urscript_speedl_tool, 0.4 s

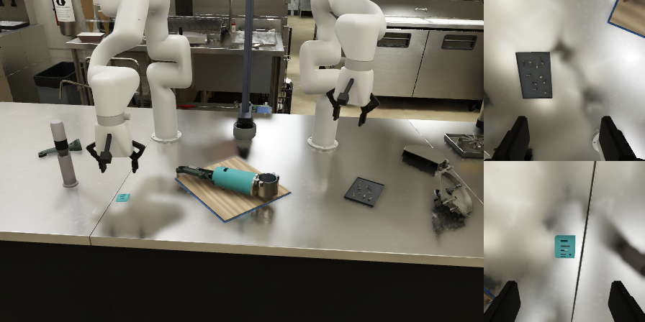R -358 563 969, 0 100 0, -100 0 -3, 86. L 338 415 1052, 0 100 0, -84 0 55, 70. Camera 674, 1 48 88, 100 -3 0

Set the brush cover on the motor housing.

speedl(in_tool([0.007, 0.003, 0.124, 0.00, 0.00, 0.00]), a=5) # right
rq_move(72) # right
speedl(in_tool([0.000, 0.000, 0.000, 0.00, 0.00, 0.00]), a=5) # left
rq_move(53) # left
